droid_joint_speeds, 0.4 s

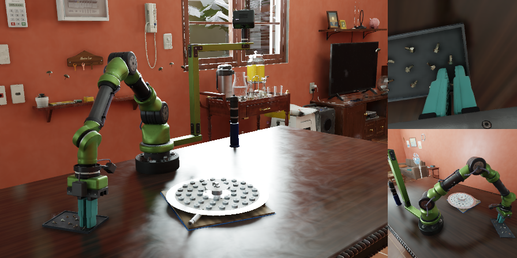R joints 55 46 2 85 -16 49 -6, 314 -421 777, 8 -12 -99, 85 53 0, 11. Camera 1256 -786 1228, -77 60 -21, 62 79 -3

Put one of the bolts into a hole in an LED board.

[0.00, 0.00, 0.00, 0.00, 0.00, -0.01, 0.00, 1.00]
